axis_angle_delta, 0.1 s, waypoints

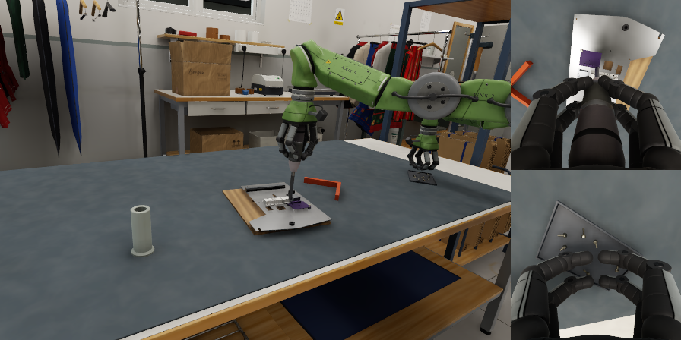R 581 -248 34, -1 -4 -100, 95 -32 0, 5, tips 18 -11 130, 18 11 131, -18 11 131, -18 -11 131. L 544 441 172, 1 1 -100, -2 100 1, 6, tips 20 10 144, 18 -12 144, -18 -13 144, -18 15 145. Base. Camera -129 989 404, 81 -50 -31, -51 -86 6

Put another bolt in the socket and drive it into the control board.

right position: 0.0 0.0 0.0; rotation: 0.37 0.71 -0.60 0.3; gripper: 0.6; thumb: 0.0 0.0 0.0; index: 0.0 0.1 0.0; middle: 0.0 0.0 0.0; ring: 0.0 0.1 0.0
left position: 0.0 0.0 0.0; rotation: -0.93 -0.28 0.26 0.2; gripper: 0.0; thumb: -0.2 -1.4 -0.7; index: 0.0 2.4 -1.3; middle: 0.0 2.5 -1.3; ring: 0.0 -2.7 -1.4
base: 0.0 0.0 0.0
